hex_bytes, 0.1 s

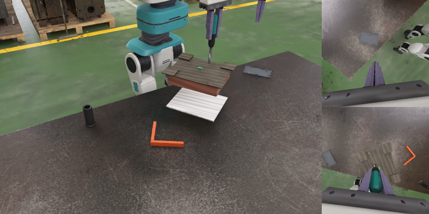R 211 452 1115, 0 100 0, -82 0 -58, 27. L 539 540 1556, 0 100 1, -99 0 16, 2. Base. Camera 802, 0 59 81, 100 0 0

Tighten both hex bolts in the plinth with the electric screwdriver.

7B282A7FE7F47F65B1DE8800800800800800800FFC800800800
